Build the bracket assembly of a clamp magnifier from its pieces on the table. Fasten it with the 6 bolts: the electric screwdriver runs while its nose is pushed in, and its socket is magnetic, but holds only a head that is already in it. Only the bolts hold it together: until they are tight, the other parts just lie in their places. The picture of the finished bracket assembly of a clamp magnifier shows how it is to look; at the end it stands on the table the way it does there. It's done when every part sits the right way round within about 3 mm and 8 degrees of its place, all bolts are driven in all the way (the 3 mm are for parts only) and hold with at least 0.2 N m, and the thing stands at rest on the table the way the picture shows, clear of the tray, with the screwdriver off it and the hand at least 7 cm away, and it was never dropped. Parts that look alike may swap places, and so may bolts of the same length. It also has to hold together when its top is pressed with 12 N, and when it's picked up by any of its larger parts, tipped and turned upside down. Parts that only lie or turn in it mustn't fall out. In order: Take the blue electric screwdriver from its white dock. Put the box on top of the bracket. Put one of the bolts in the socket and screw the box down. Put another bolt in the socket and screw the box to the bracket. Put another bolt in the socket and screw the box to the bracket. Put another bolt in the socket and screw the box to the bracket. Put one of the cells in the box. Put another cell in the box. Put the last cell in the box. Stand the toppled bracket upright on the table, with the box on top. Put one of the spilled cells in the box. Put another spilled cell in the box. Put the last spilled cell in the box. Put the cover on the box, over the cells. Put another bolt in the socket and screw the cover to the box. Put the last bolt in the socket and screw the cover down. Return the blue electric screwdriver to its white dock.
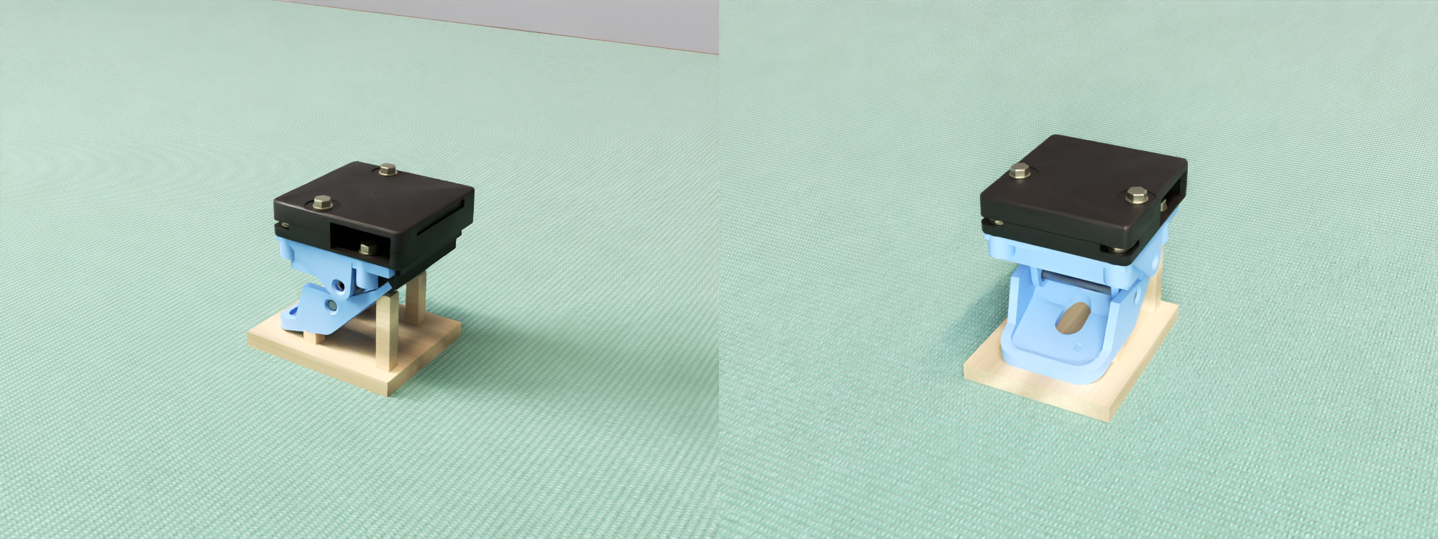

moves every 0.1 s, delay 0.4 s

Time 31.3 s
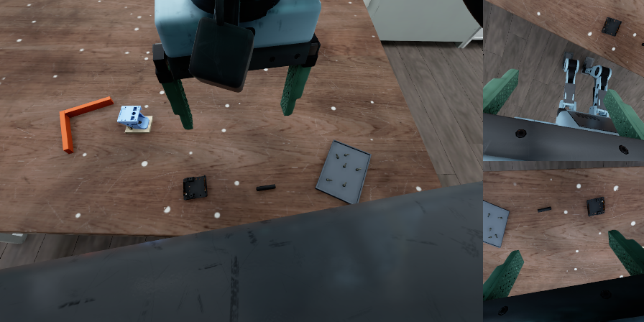C562 R497552294500600500402500482110e567522315 L438532266500600500598500519110e381477213 E490563

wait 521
E505496
E525480
E552459
E569444
E565447
E542466
hold
hold
hold
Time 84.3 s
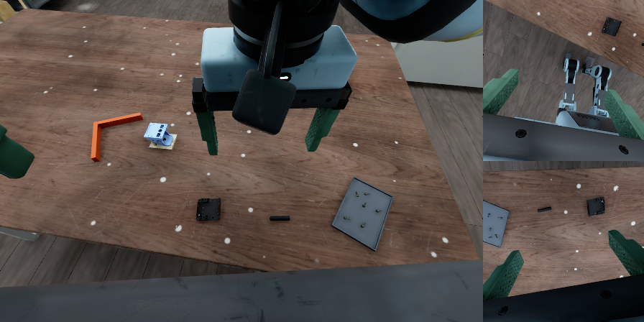C553 R509555291500600500400500503110e582525296 L446535275500600500600500498110e379479236 E502553

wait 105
B500501500
B500503500
B500505499
B501507499
B501509499
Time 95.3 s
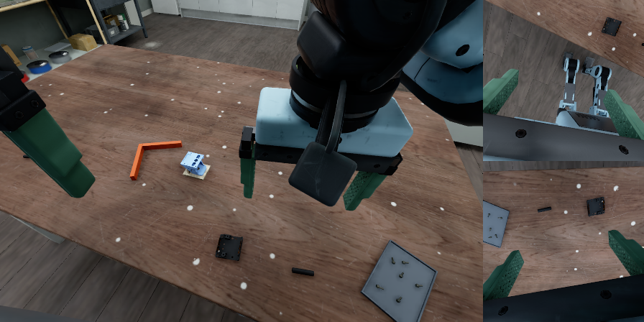C548 R515556288500600500401500513110e589526286 L450536279500600500599500487110e380481247 E508548

B501511498
B501512498
B501514498
B501516498
B501518497
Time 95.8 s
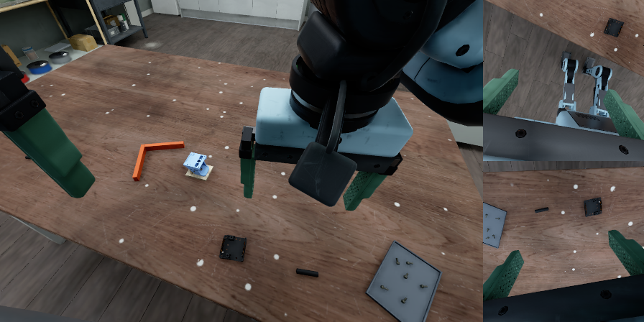C548 R515556288500600500401500513110e588526286 L450536279500600500599500487110e380481247 E508548

B501519497
B501520497
B502522497
B502524496
B502526496
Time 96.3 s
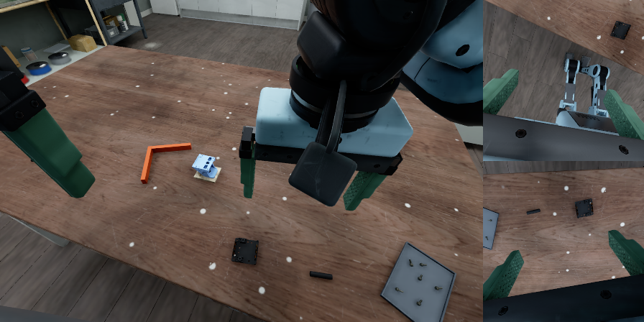C548 R515556288500600500401500513110e588526286 L450536279500600500599500487110e379481247 E508548

B502527496
B502528496
B502530496
B502531495
B503532495
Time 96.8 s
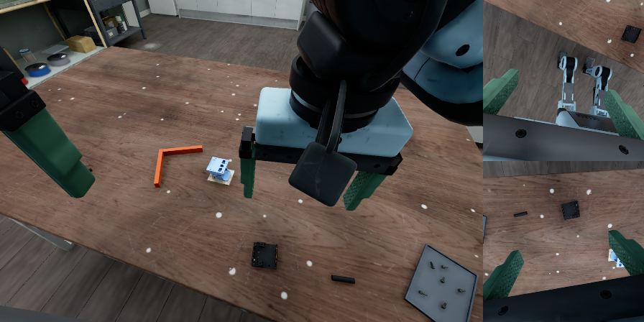C548 R515556288500600500401500513110e587526286 L450536279500600500599500487110e379481248 E508548

B503533495
B503534495
B502535495
B502536495
B503537494
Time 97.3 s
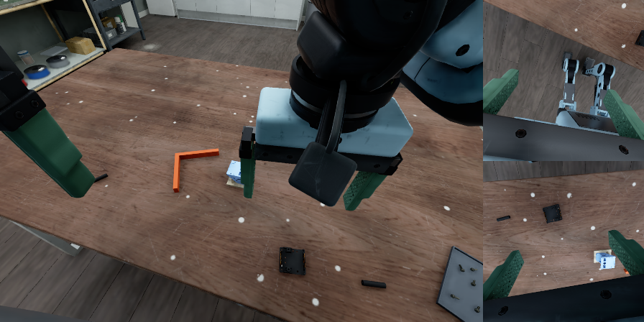C548 R515556288500600500401500513110e587526286 L451536279500600500599500487110e379481248 E508548

B503538494
B503538494
B503539494
B503539494
B503540494
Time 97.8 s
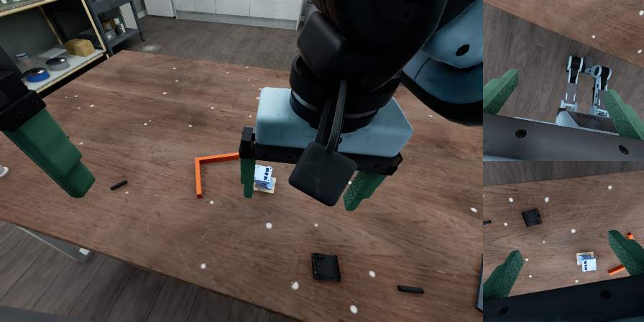C548 R515556288500600500401500513110e587526286 L451536279500600500599500487110e378481248 E508548

B503540494
B503540494
B503541494
B503541494
B503540494
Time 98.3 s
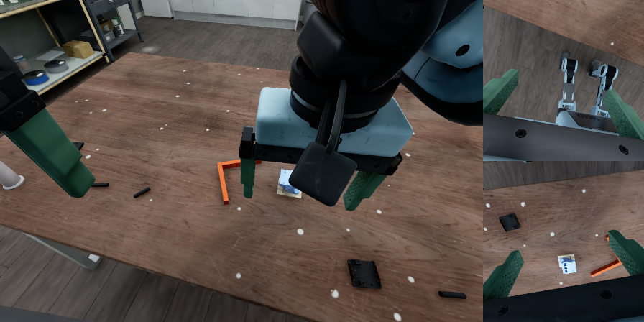C548 R515556288500600500401500513110e587526286 L450536279500600500599500487110e378481248 E508548

B503540494
B503540494
B503540494
B503540494
B503539495
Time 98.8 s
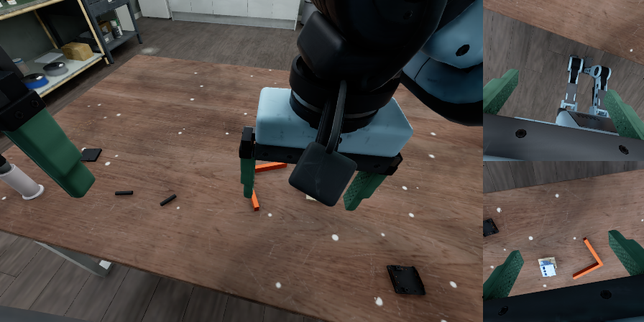C548 R516556288500600500401500513110e587526286 L451536279500600500599500487110e378481248 E508548

B503538495
B503538494
B503537494
B503536495
B502536495
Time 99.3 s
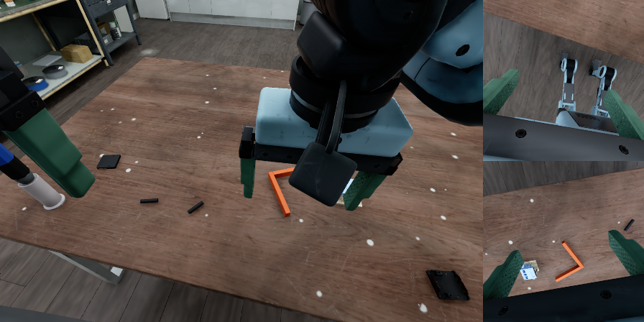C548 R515556288500600500401500513110e587526286 L451536279500600500599500487110e378481248 E508548

B502535495
B503533495
B503532495
B502531495
B502530495
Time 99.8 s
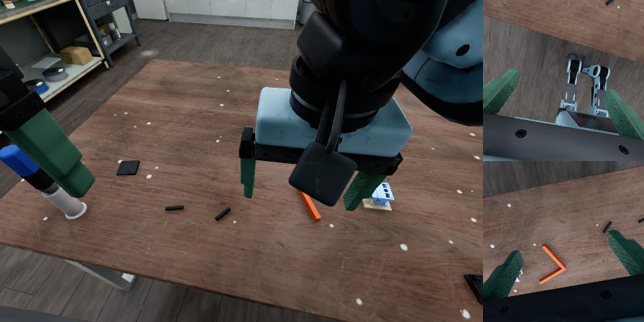C548 R515556288500600500401500513110e587526286 L450536279500600500599500487110e378481248 E508548

B502529496
B502528496
B502526496
B502524496
B502523497
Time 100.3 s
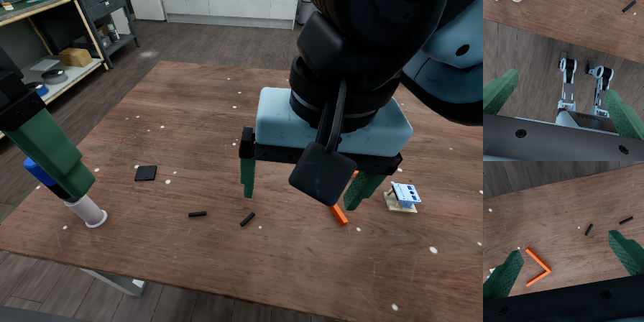C548 R515556288500600500401500513110e587526286 L451536279500600500599500487110e379481248 E508548

B501521497
B501520497
B501518497
B501516498
B501514498
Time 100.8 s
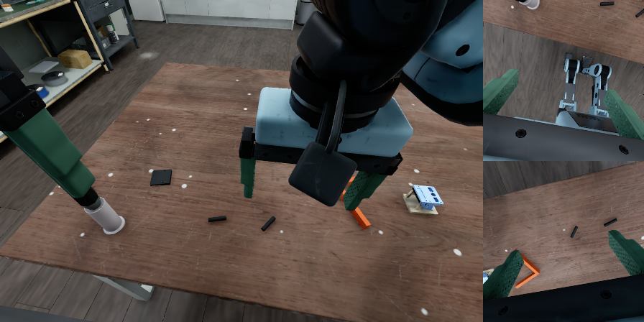C548 R515556288500600500401500513110e588526286 L451536279500600500599500487110e379481247 E508548

B501513498
B501511498
B501509499
B501507499
B501506499
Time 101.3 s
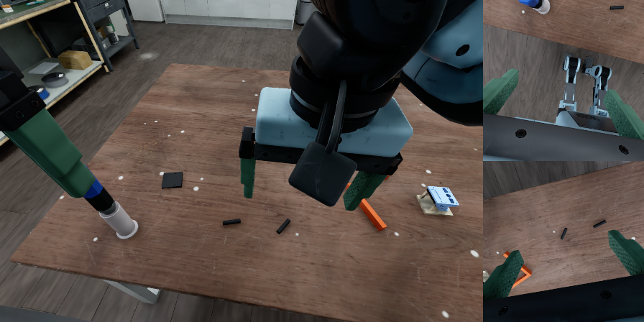C548 R515556288500600500401500513110e588526286 L451536279500600500599500487110e380481247 E508548

B500504499
hold
hold
hold
hold
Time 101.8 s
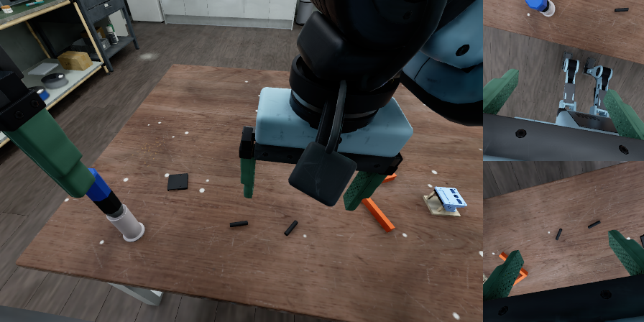C548 R515556288500600500401500513110e589526286 L451536279500600500599500487110e380481247 E508548

hold
hold
hold
hold
hold
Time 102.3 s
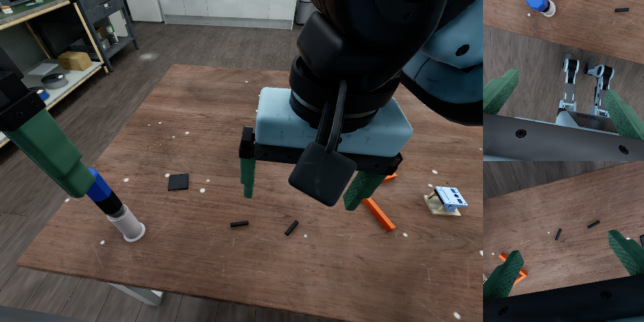C548 R515556288500600500401500513110e589526286 L450536279500600500599500487110e380481247 E508548

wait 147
L499500501
L497499501501499500500
L494498502501497499500
L492497503501496499500e494503492
L490497504501496499500e494502489
L489497504502495498500
L487497505502494498500e489506488
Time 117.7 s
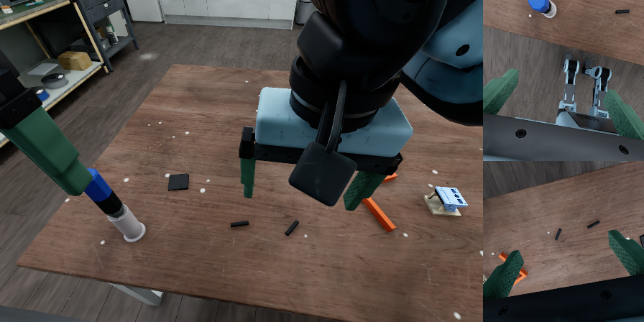C548 R515556288500600500401500513110e589526286 L449536280500600501599500489110e379482246 E508548

L484496505502494498500e489506486
L482496505502494497500e488509485
L481497505502493496500e486512484
L480497505502492496500e486514484
L479497504502492496500e486515485
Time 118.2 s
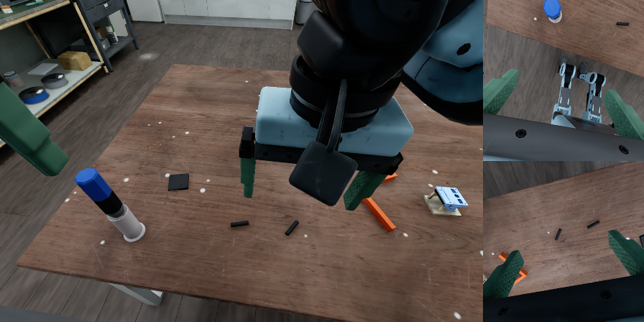C548 R515556288500600500401500513110e589526286 L442534282504600504600496499110e374485240 E508548

L479499504502492495500e485517485
L479500503501493494500e485519485
L479502503501493494500e485522487
L479504503501493494500e485524489
L480505503500494493500e486526491
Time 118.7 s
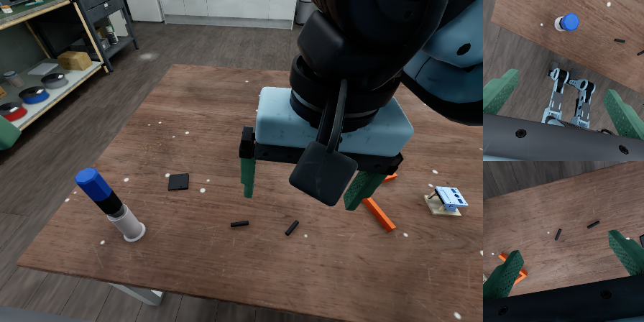C548 R515556288500600500401500513110e589526286 L431533284512599509598487513110e366493232 E508548

L482507503500495493500e487527493
L485509504499496493500
L487510504499497493500e489528500
L490511505499498493500
L493512505499499494500e493528505
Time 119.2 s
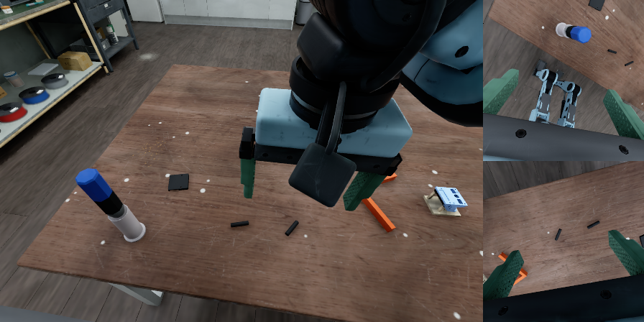C548 R515556288500600500401500513110e589526286 L420535286524596512593474524110e358507226 E508548

L496513506498500494500e494528510
L499513507498502495500e495527513
L503513507498503496500e497525517
L506513507498504496500e498524520
L508511509498504497500
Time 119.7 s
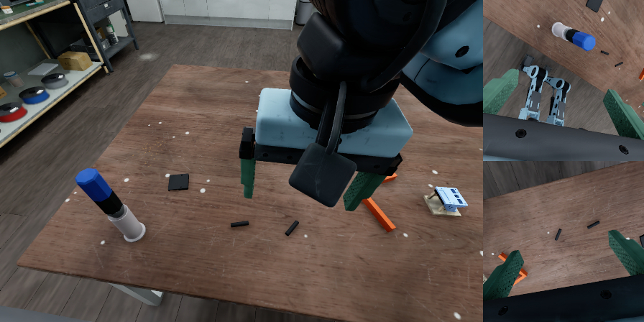C548 R515556288500600500401500513110e589526286 L415541289536593510588462528110e353523228 E508548

L510511509498505499500e502516524
L512512508498506500500
L514509508499507501500e505511526
L514507509500507502500e506504525
Re500501500 L515506508500506503500e507501525
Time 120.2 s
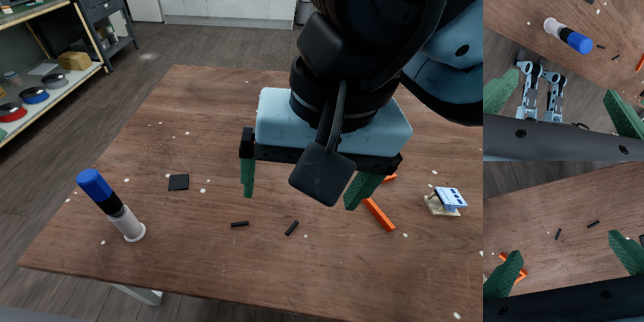C548 R515556288500600500401500513110e589526286 L419548293542590504588458523110e352535239 E508548

L515506507499506505500e508499525
L514505507500506506500e509495525
L512504507500506506500e509493522
L511502506501506506500e509492521
L510501506501505507500e509488519
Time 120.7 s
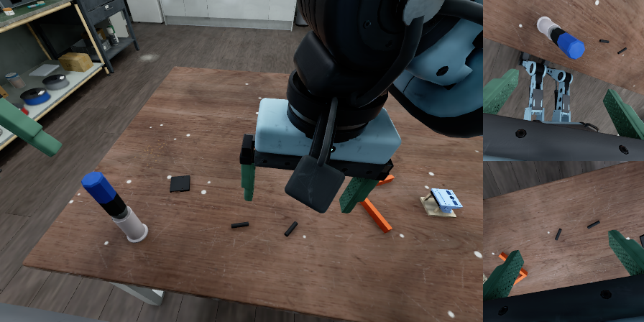C548 R516561289500600500401500513110e589530287 L427556299538592497592463512110e356542255 E508548

L509501505501504508500e510487517
Re499502501 L508499505502504508500e510486515
L506500505502504508500e509485512
Re499505502 L504500504502503508500e509487511
L504498505502502507500e509484508
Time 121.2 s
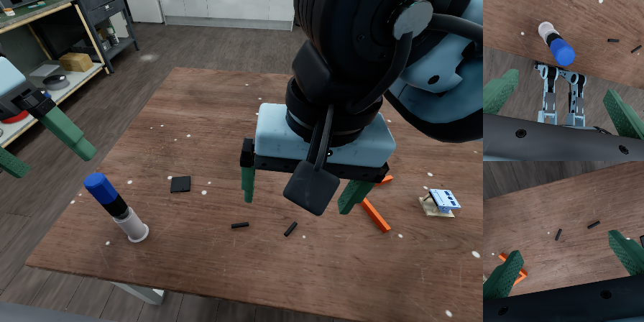C548 R516562290500600500401500513110e589531287 L433559303525597495597475502110e361539266 E508548

Re499503501 L503500503501502507500
L502495503502502506500
L501498503502501506500e507489503
Re500503500 L500501503501501505500
L500497502502501504500
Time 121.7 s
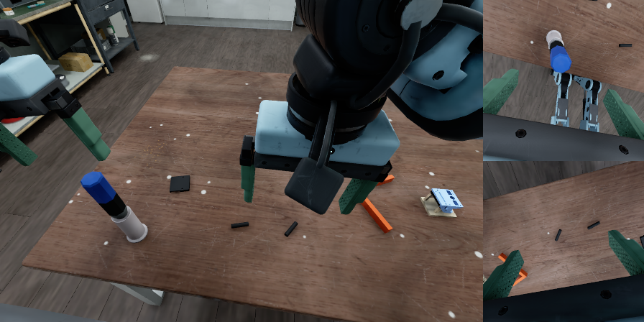C548 R516559289500600500401500513110e589530287 L435556304510599497599489496110e366527271 E508548

L500498502501501503500
L500502501500500503500
hold
L500499500
hold
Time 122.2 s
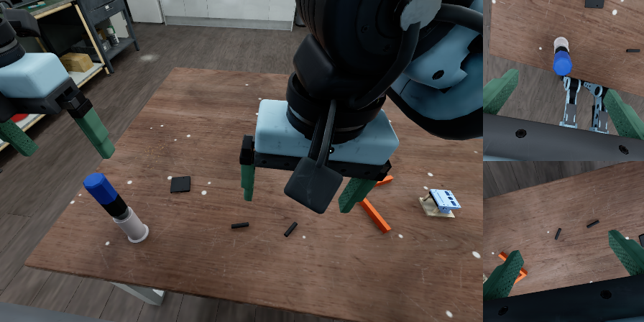C548 R516561289500600500401500513110e589531287 L435556306501600499600499494110e368523274 E508548

hold
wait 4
L500504500
L500509500500500501466
L500518501
L500526501
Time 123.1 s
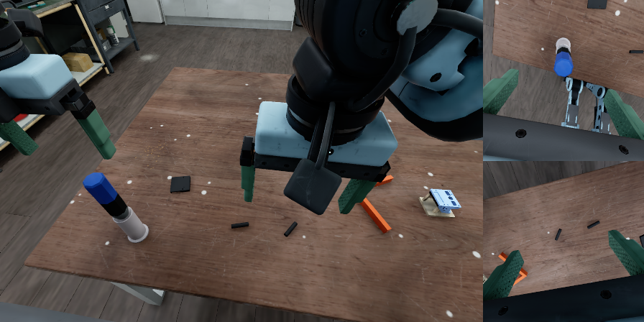C548 R516560289500600500401500513110e589531287 L435556306500600500600500494110e369523274 E508548

L499524500
L500515499
L500507500
hold
hold
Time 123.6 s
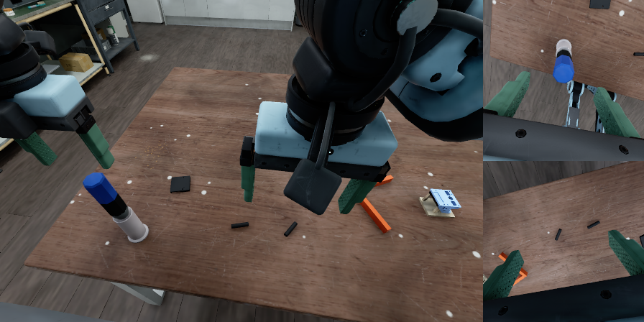C548 R516560289500600500401500513110e589531287 L435565307499600500600501494076e367527274 E508548

hold
hold
hold
hold
hold
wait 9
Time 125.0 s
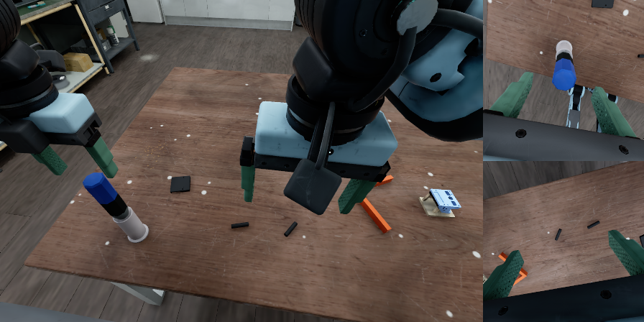C548 R516560289500600500401500513110e589531287 L435568307499600500600501494076e367528274 E508548

L500501500
L501504500
L501508499500500500480
L500515499
L499522499
L499528499e496508496
Re500500500 L499532500
L499531501e497511498
L500527501501500499500
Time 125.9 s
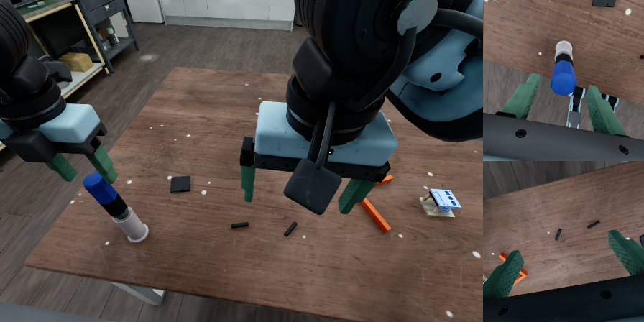C548 R516560289500600500401500513110e589531287 L435574306499600500600501494056e367530274 E508548

L501521500
L501513500
L500505500
hold
hold
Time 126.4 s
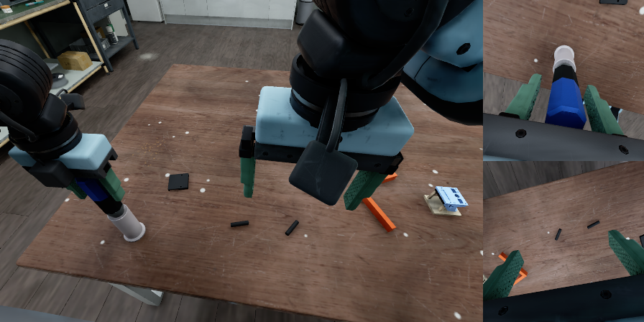C548 R515556288500600500401500513110e589527286 L435585305500600500600500494056e365531271 E508548

L500500500500500500460
L500500500500500500460
L500500500500500500460
L500501500500500500467
hold
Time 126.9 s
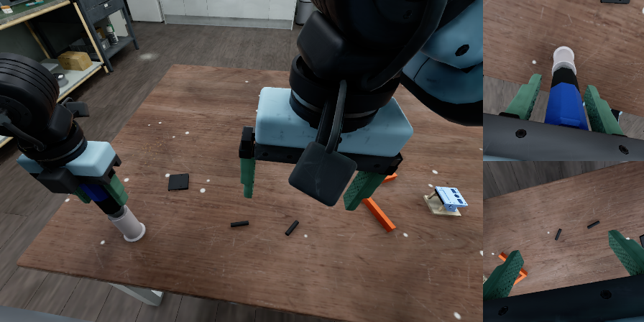C548 R515556288500600500401500513110e589527286 L435586305500600501600500494046e365532272 E508548

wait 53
R502503500500502500500 L500498500
R505511500500507500500e510495495 L500493500
R510522500500515500466e519489490 L500484500
R517533500500524500500e525493487 L501474500e502492501
R521543501500530500500 L501468500
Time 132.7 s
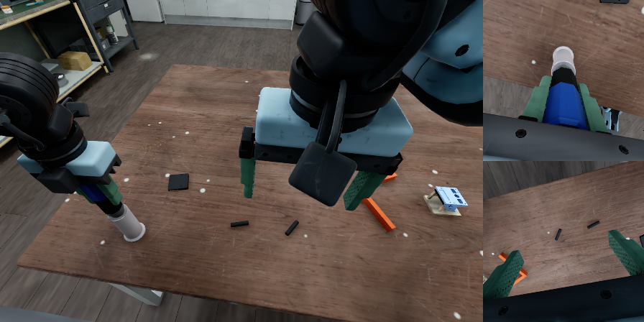C548 R516557288500600500401500514110e589527286 L435586305500600501600500494032e365532271 E508548

R523545501500532500500 L500466500
R523543501500532500500 L500464501
R525544501500532500500e525521486 L500465499
R526545500500532500500 L499464501
R525545500500532500500 L496463507
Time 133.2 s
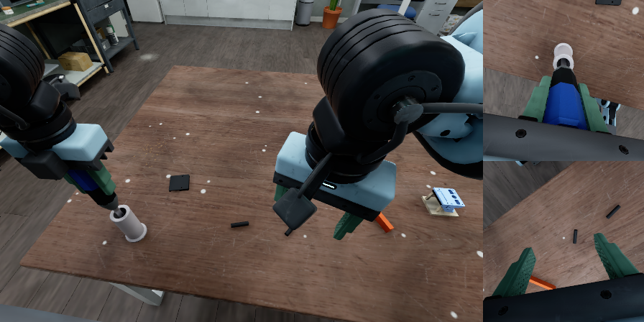C548 R525577289500600500417500556076e601531281 L435575306500600501600500494032e366529272 E508548

R524545501500532500500e521531484 L491470517e505489501
R524545501501532500500 L484484528
R520540501501528500500 L482495531
R514527501500520500500 L486499524
R509517499500512500500 L492501514500500501500
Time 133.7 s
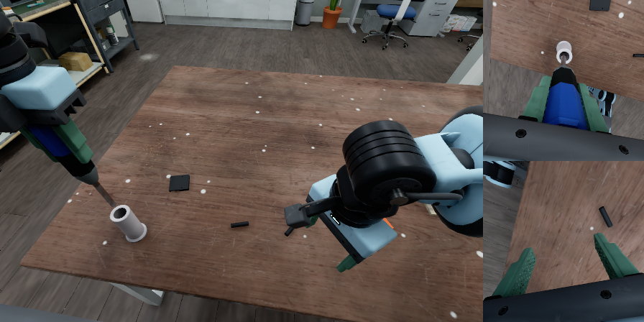C548 R538601289500600499465501594076e614544272 L433556309500600500600500494032e368522272 E508548

L497500505
L499499501
hold
hold
hold
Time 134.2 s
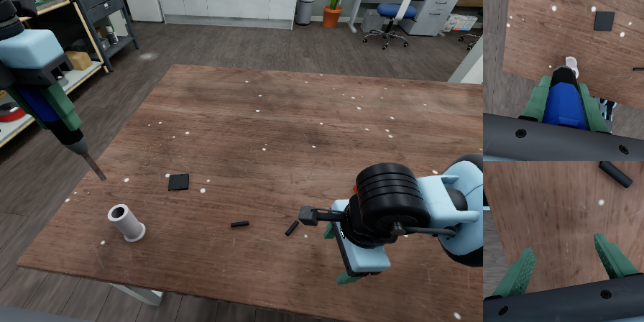C548 R545614289500600500497500600076e619551266 L427554319500600500600500494032e369522274 E508548

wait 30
B500498500
B500496500
B500493500
B500490500
B500486500
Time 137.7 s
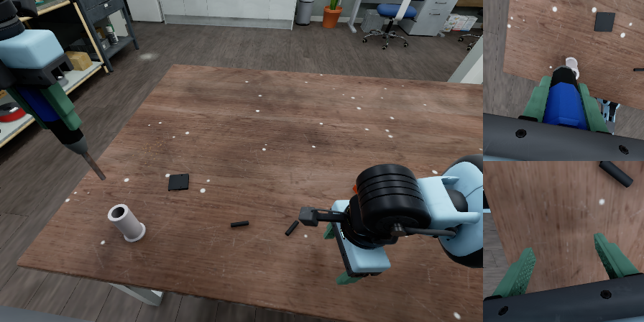C548 R545614289500600500497500600076e619551266 L427554319500600500600500494032e369522274 E508548

B500484500
B500482500
B500479500
B500476500
B500474500
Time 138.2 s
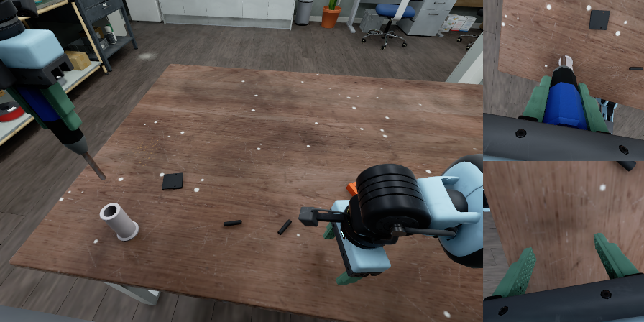C548 R545614289500600500497500600076e619551266 L427554319500600500600500494032e369522274 E508548

B501472500
B501471500
B500469501
B500467501
B500465500
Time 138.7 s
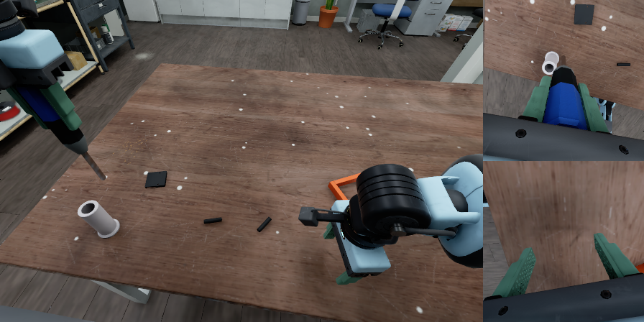C548 R545614289500600500497500600076e619551267 L427554319500600500600500494032e369522274 E508548

B500464500
B500463500
B500462500
B500461500
B501461500
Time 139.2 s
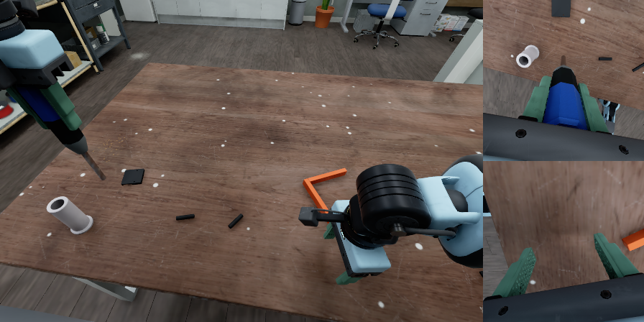C548 R545614289500600500497500600076e619551266 L427554319500600500600500494032e369522273 E508548

B501461500
B500461500
B500461501
B500461501
B500461500
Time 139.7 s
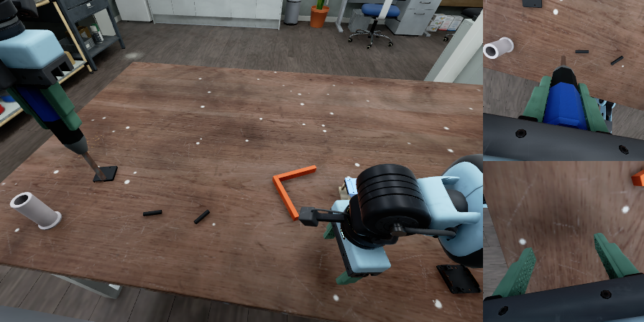C548 R545614289500600500497500600076e619551266 L427554319500600500600500494032e369522273 E508548

B500462500
B501464500
B501465500
B500467500
B500468500
